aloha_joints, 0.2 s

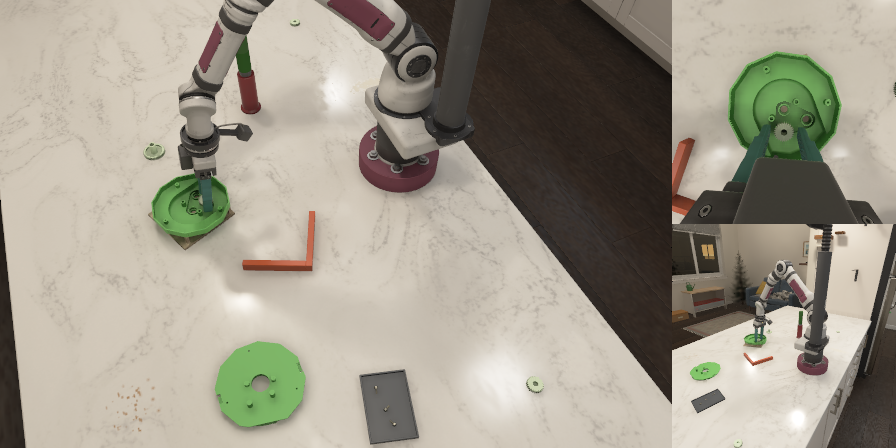R joints 5 39 109 -7 28 -7, 415 -35 43, 13 -1 -99, -9 -100 0, 39. Camera 464 763 943, -23 -56 -80, -92 39 -1
[0.087, 0.673, 1.908, -0.117, 0.497, -0.127, 0.49]

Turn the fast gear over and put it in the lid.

[0.087, 0.650, 1.909, -0.123, 0.524, -0.135, 0.49]
